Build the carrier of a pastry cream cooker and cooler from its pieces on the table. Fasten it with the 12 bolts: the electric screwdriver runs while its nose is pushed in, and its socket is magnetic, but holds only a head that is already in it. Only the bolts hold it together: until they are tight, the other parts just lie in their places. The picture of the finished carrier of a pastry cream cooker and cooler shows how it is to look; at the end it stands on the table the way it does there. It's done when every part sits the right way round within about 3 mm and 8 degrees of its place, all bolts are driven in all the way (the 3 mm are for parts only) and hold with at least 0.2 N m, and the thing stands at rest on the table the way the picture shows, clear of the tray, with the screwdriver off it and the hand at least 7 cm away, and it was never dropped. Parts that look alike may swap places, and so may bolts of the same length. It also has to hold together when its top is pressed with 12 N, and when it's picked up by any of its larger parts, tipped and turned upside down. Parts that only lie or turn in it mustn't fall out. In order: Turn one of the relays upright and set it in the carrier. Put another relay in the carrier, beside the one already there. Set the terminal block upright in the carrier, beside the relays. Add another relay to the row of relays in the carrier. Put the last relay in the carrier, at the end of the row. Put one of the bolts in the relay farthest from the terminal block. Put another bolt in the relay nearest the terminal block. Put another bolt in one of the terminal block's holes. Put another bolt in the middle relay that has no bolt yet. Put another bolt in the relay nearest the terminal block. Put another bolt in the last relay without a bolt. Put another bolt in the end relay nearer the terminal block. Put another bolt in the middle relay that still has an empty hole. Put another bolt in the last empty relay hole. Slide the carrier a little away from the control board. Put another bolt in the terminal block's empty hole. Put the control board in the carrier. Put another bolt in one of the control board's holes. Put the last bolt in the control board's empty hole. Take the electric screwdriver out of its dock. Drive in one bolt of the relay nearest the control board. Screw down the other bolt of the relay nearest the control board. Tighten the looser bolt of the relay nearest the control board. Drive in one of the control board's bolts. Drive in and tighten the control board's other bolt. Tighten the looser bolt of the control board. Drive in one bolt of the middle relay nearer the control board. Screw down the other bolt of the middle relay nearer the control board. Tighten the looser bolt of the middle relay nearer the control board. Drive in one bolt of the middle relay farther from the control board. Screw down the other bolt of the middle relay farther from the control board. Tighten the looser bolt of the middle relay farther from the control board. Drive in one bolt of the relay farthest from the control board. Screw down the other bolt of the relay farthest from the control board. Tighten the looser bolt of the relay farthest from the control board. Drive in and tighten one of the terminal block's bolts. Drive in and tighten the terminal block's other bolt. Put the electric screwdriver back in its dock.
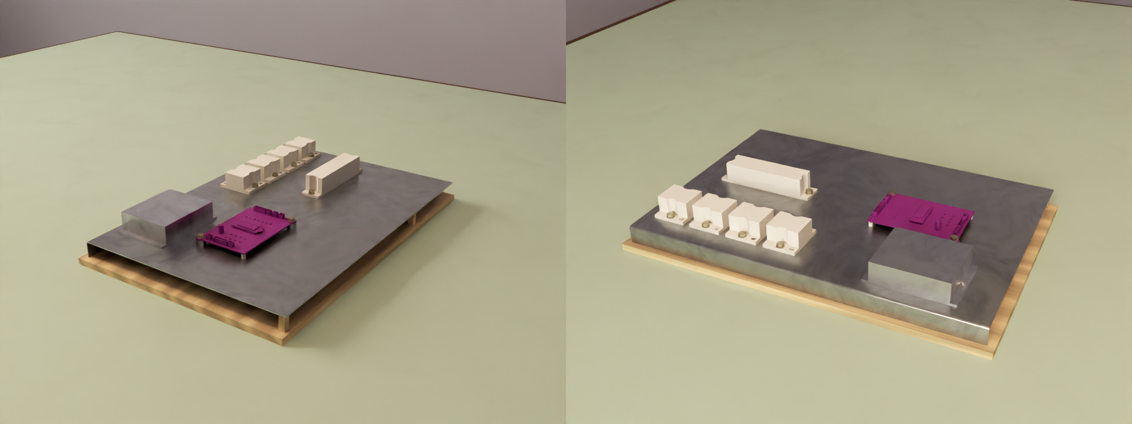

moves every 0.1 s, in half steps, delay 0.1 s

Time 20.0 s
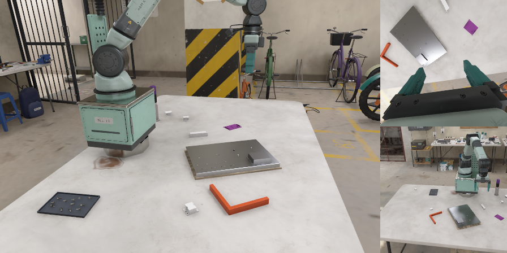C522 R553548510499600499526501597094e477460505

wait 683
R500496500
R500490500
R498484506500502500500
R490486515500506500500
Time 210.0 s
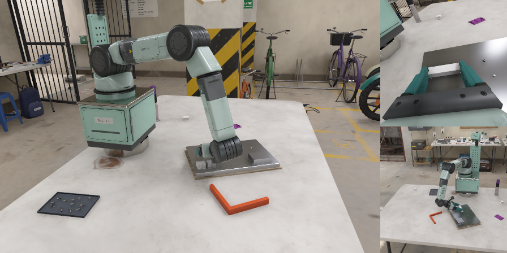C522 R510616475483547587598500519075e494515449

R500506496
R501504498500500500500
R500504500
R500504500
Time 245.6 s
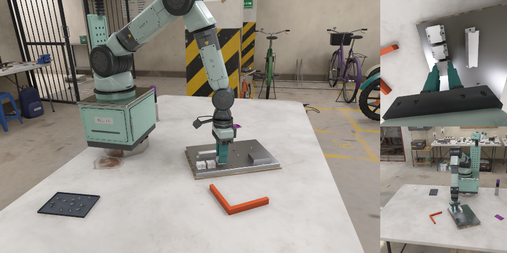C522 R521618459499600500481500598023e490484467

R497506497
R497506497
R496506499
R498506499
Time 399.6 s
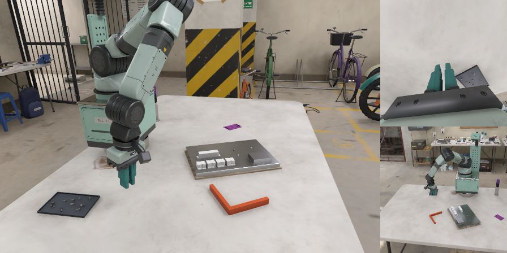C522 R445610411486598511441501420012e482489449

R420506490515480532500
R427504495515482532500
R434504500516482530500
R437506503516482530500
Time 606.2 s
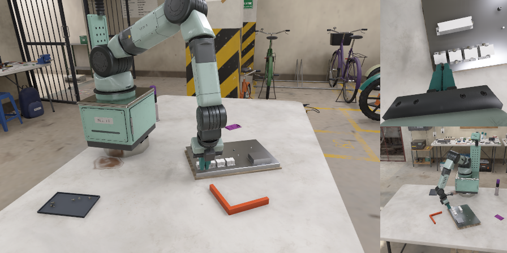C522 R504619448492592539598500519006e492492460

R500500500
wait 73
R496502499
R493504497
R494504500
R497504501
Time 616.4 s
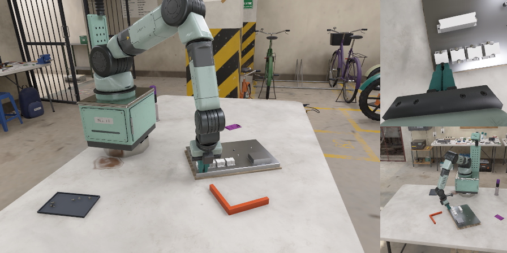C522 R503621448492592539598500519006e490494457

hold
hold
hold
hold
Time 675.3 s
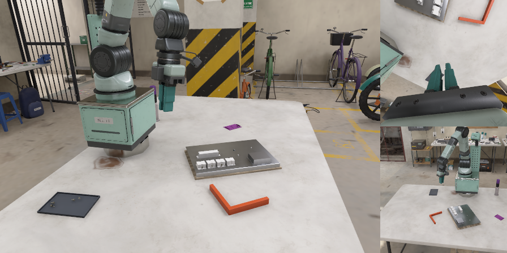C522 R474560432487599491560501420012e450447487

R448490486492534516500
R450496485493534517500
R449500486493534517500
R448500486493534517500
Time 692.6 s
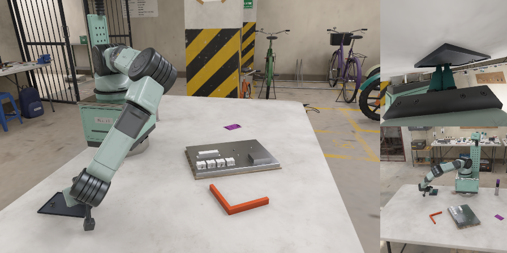C522 R406624420452557566419501441006e470532425

hold
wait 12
R500494500
R500486500
R504476500500498500500
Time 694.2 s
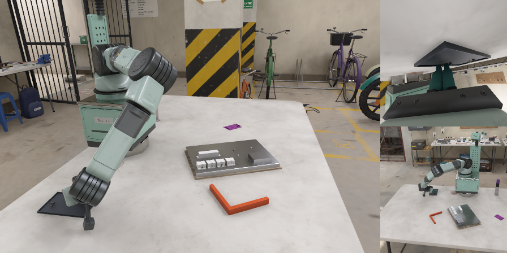C522 R405623420452557566419501441006e470532424

R508466501498494499500
R519458501495486496500
R533454504492478493500
R543456506490472492500
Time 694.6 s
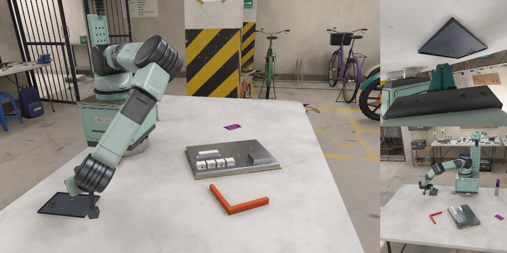C522 R408616420449560561424501435006e474524427

R548456508489468489500
R549456506488466487500
R551454507491466486500
R552456510491466486500
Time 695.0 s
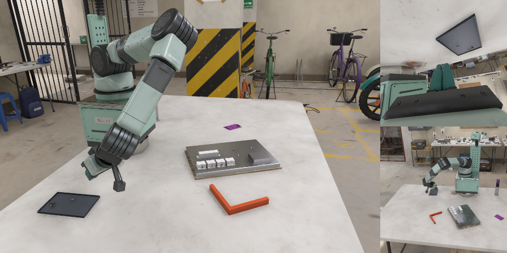C522 R419606422442569543441501419006e484508440

R554458511491466486500e518420569
R553462508493466486500
R555466509495466485500
R556470511496466483500
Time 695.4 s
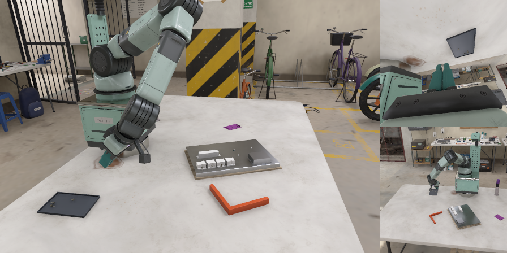C522 R430598424442578523464501407006e488492455

R558472512496466483500
R558476510496466483500
R558480510498466482500
R560482511498466482500
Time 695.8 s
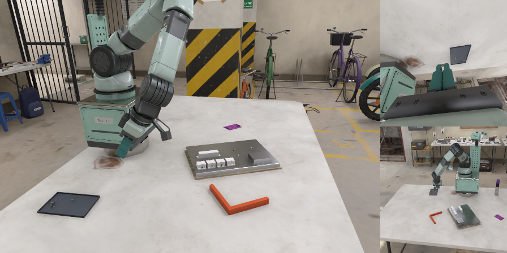C522 R442592426448585507489501401006e487479468

R558484510500466483500
R556488509500466483500
R558490510503466482500
R559494513505466483500
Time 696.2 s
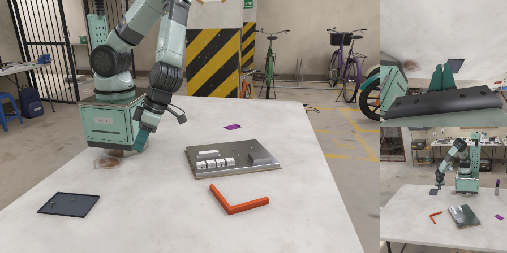C522 R455589428460591495515501401006e482469477

R558498512505466483500
R559498513505466483500
R559498515507466483500
R559502515508466484500
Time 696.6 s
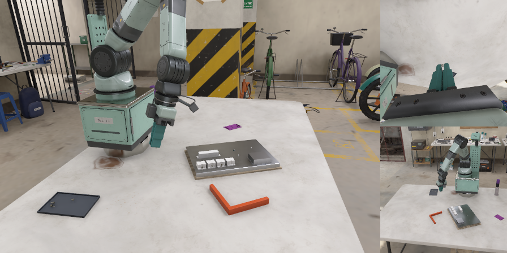C522 R467588431473596490539501408006e477463479

R559506515508466484500
R561506515508466484500
R558508516510466485500
R560510517512464485500
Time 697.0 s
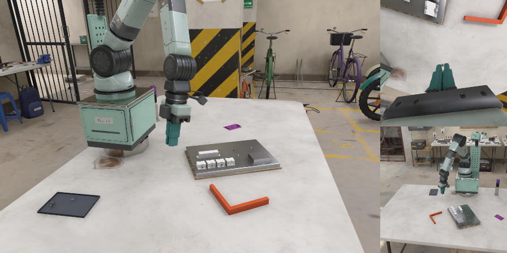C522 R480589434487599491562501421006e472461477

R558510516511466487500
R557512518513468488500
R557516518515466489500
R555518519515466489500e492518454
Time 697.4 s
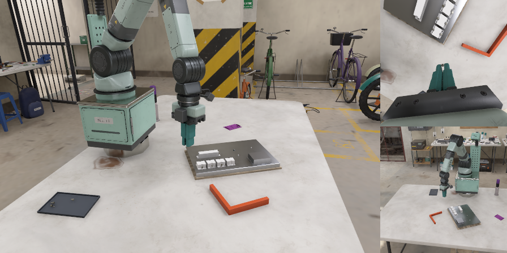C522 R493592438497600499580502440006e470462471

R554520521515466489500
R557524520516466491500
R557526520516466491500
R554530521516466493500
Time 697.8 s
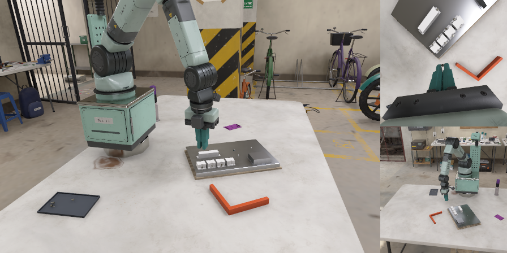C522 R505597443503599510592502462006e470466462

R554536521517466494500
R555538519519466497500
R554536517517466496500
R552534516517466496500
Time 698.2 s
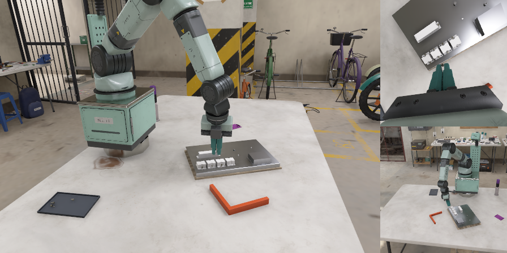C522 R516604447502597524599502487006e475477453

R547532516516468498500
R541532516515472500500
R537532515513474501500
R530532512508480501500
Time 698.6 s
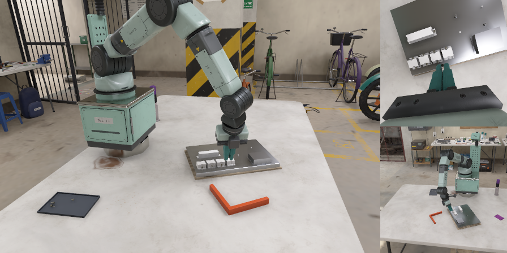C522 R526611450496594535600501510006e481490448

R521534513506488500500
R511530511504494500500
R502524505
R500512500
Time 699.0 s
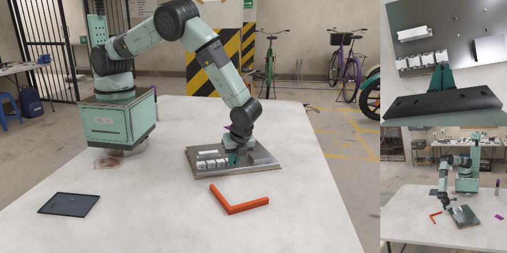C522 R529618452492592538598501518006e486499447

hold
hold
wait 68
R499502504
R500504506
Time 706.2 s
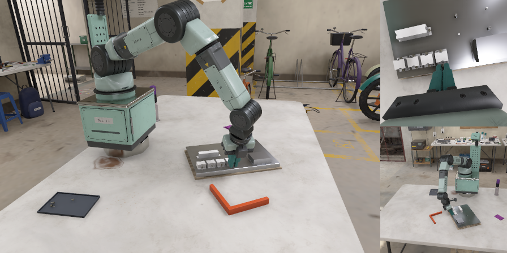C522 R529619452492592538598500518006e486500446

R500502506
R499502504
R499502502
hold
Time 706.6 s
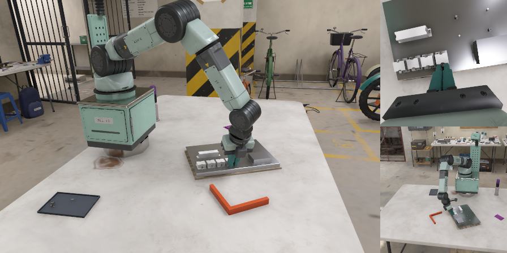C522 R529619453493592538598500518006e486500447

R500502500
R500504500
R500504500
R500504500
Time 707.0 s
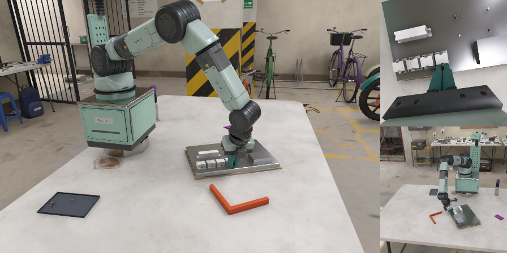C522 R529620453492592538598500518006e487501446

R500504500
R500504500
R500504500
R500502500
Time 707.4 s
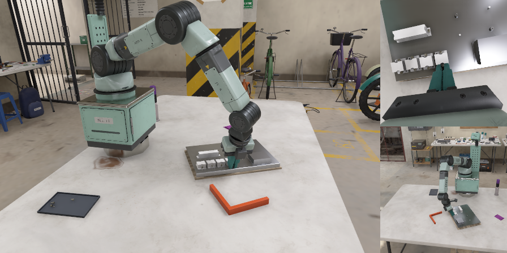C522 R529621453492592538598500518006e487501446

hold
hold
Re513498516
hold
hold
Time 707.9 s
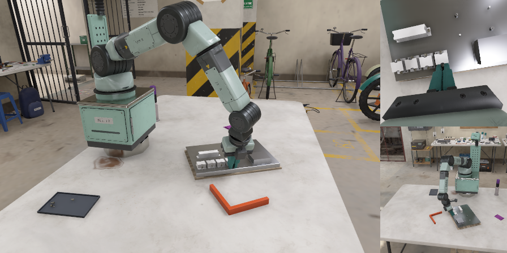C522 R529621453492592538598500518006e488501448

hold
hold
hold
hold
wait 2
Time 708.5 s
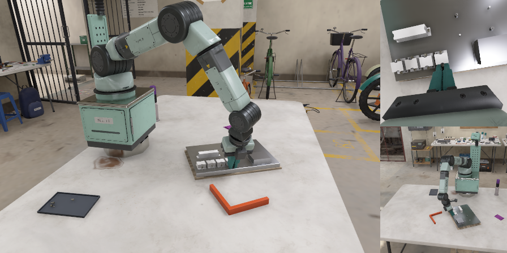C522 R529621453492592538598500518006e488501448

hold
hold
hold
hold
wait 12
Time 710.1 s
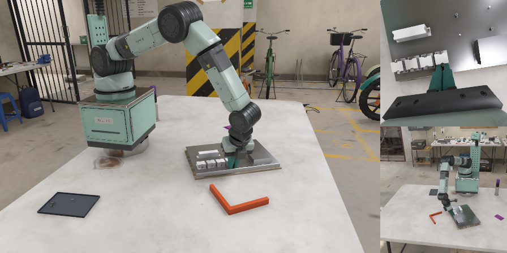C522 R529621453492592538598500518006e488501448

hold
hold
hold
hold
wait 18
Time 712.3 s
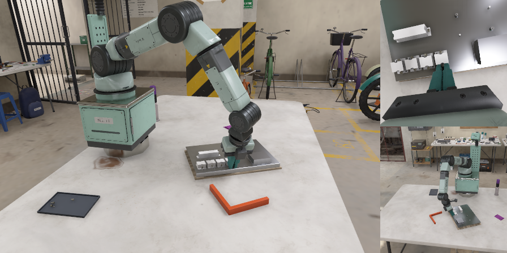C522 R529621453492592538598500518006e488501448

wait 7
R500500500500500500506
hold
hold
hold
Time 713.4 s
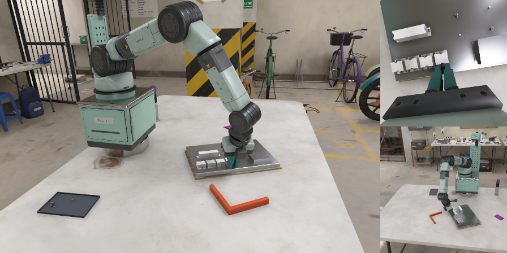C522 R529621453492592538598501518012e488501448

hold
R501494498
R501484498
R501472498
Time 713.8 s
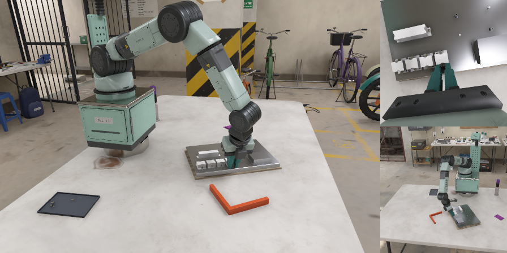C522 R529620453492592538598500518012e488501448

R501466509496500500500
R498468532492500499500
R495476556488498497500
R492486574486498499500
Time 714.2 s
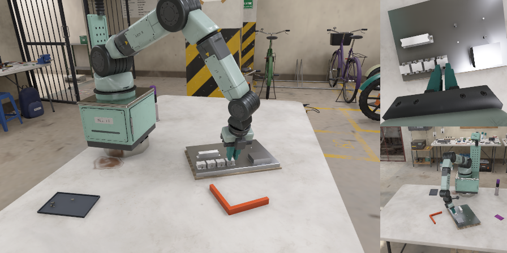C522 R529613458493594534598501518012e487494452

R491492587482500497540
R493498594480500496540
R493502598480500496540
R492504598482500497540
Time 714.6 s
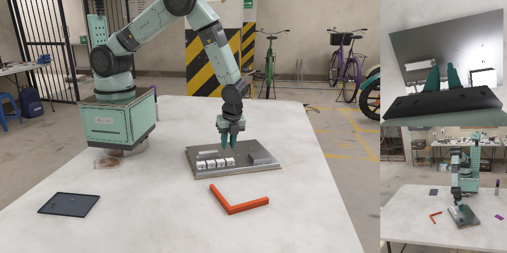C522 R527612477495598521598501519029e491484468

R490502595482500497540
R491496593482498497540
R491496587484498498529
R492506574486500499500
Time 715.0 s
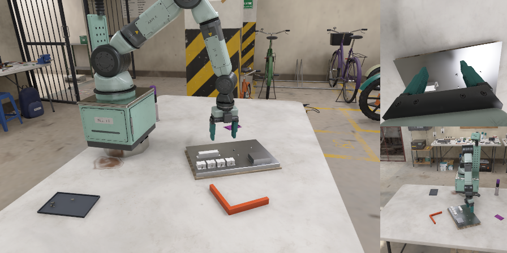C522 R526612497498600508598501519086e495479491

R494522560488500497500
R498544538492500499500
R500556522496500500500
R501554509498500499500
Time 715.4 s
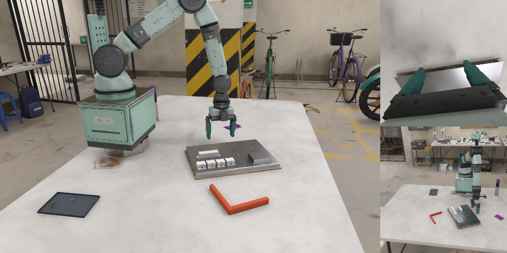C522 R525619508499600500598501519093e497482509

R501542503
R502528501
R499516502
R499506502
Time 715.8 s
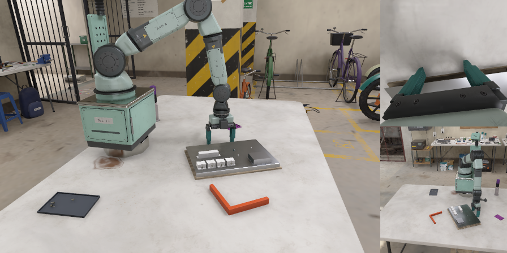C522 R525627509499600500598501519093e502490510

hold
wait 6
R502500494
R503500486
R504498478
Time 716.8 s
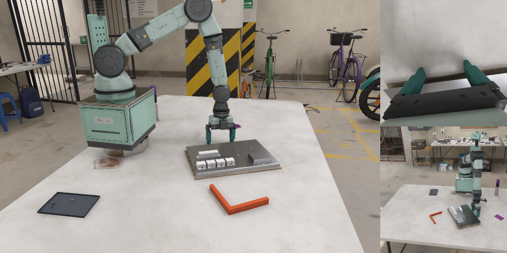C522 R525627508499600500598501519093e502490510

R504498474
R506498464
R507498462
R507498462
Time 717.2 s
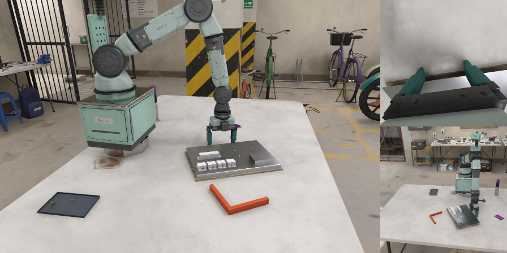C522 R526627504499600501598501519094e502490506

R506498464
R506498468
R505498476
R503498482
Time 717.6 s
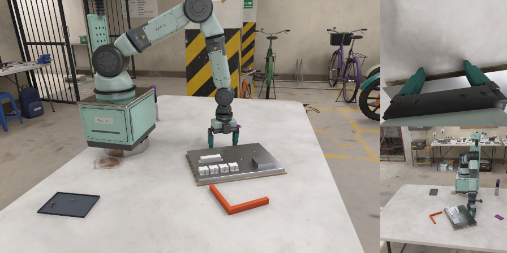C522 R526627497499600501598501519093e502491501

R502498484
R503498488
R502498490
hold
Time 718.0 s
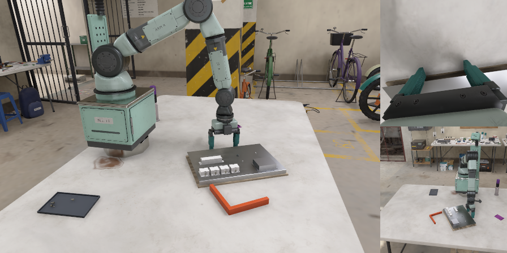C522 R527627495499600501598501520093e502490499

hold
hold
hold
hold
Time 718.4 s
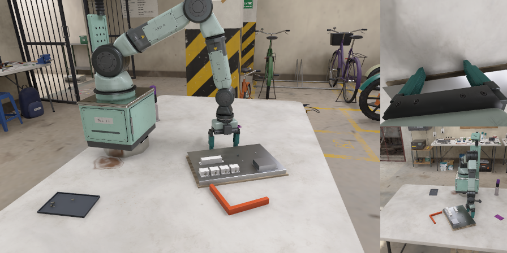C522 R527627495499600501598501520093e502490499

hold
hold
hold
hold
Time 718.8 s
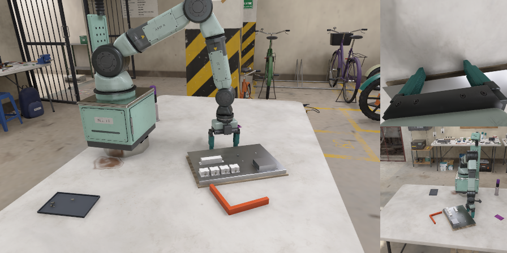C522 R527627495499600501598501520093e502490499

hold
hold
hold
hold
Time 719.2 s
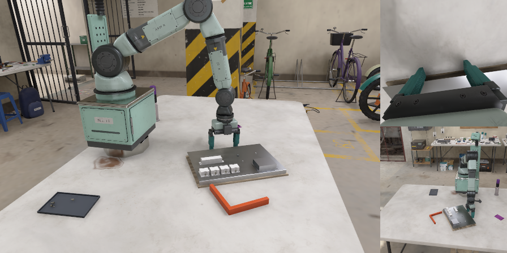C522 R527627495499600501598501520093e502490499

hold
hold
hold
hold
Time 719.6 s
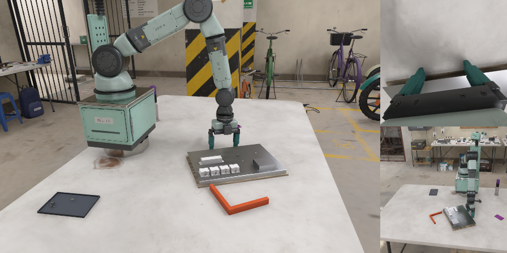C522 R527627495499600501598501520093e502490499

hold
hold
hold
hold
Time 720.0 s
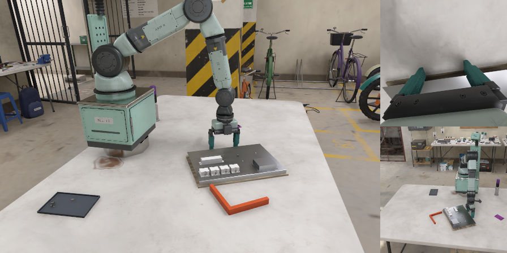C522 R527627495499600501598501520093e502490499

hold
hold
hold
hold
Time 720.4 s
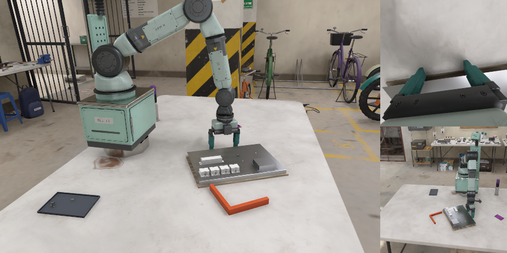C522 R527627495499600501598501520093e502490499

hold
hold
hold
hold
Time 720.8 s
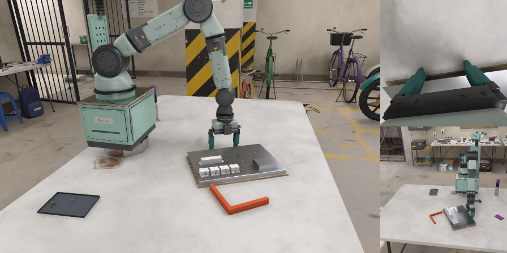C522 R527627495499600501598501520093e502490499

hold
hold
hold
hold
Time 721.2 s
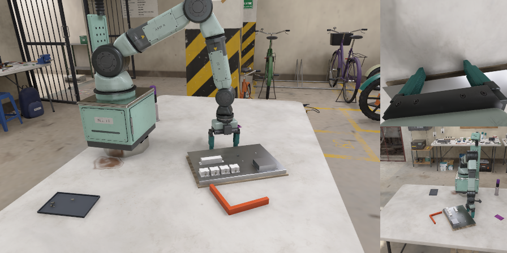C522 R527627495499600501598501520093e502490499

hold
hold
hold
hold
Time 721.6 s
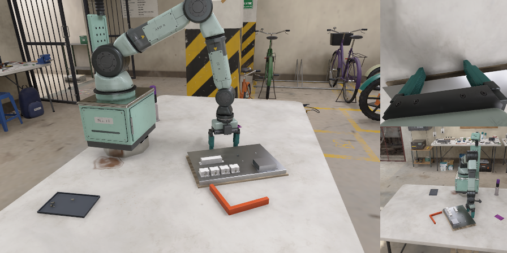C522 R527627495499600501598501520093e502490499

hold
hold
hold
hold
